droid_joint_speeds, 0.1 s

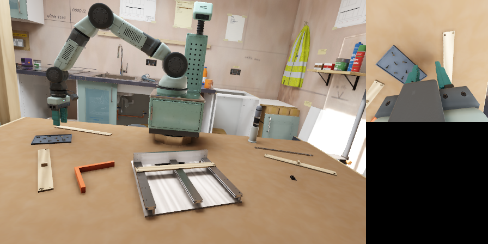R joints 83 58 -2 92 4 30 11, 52 -550 818, 0 0 -100, -99 14 0, 43. Camera 1062 -43 1160, -96 8 -27, 5 99 11

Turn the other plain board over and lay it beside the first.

[0.36, 0.24, 0.00, -0.56, 0.01, 0.39, -0.23, 0.54]
